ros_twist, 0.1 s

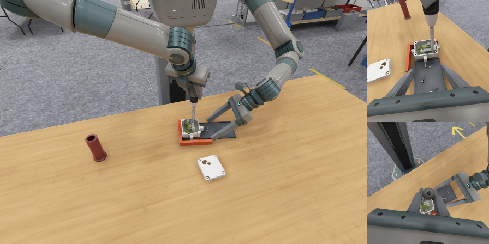R 445 -82 173, -35 35 -87, 71 71 0, 32. L 496 -16 18, -17 -69 -71, -97 24 0, 96. Base. Camera 994 -313 589, -69 23 -69, 32 95 0

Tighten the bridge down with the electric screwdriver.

right_twist: {linear: {x: 0.000, y: 0.000, z: 0.000}, angular: {x: 0.00, y: 0.00, z: 0.00}}
right_gripper: {position: 0.023}
left_twist: {linear: {x: 0.000, y: 0.000, z: 0.000}, angular: {x: 0.00, y: 0.00, z: 0.00}}
left_gripper: {position: 0.086}
cmd_vel: {linear: {x: 0.000, y: 0.000}, angular: {z: 0.00}}
